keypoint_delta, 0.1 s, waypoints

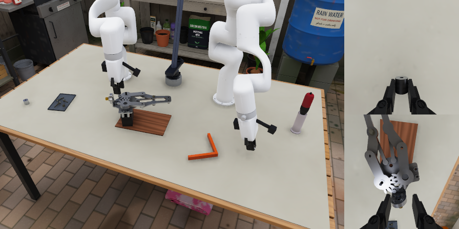R -240 667 1006, 1 100 0, -16 0 -99, 42. L 338 810 791, 27 96 -12, -43 1 -90, 24. Camera 881, 0 64 77, 100 0 0

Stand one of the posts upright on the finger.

R450490509506499501494501503 L474476517481509546463507506
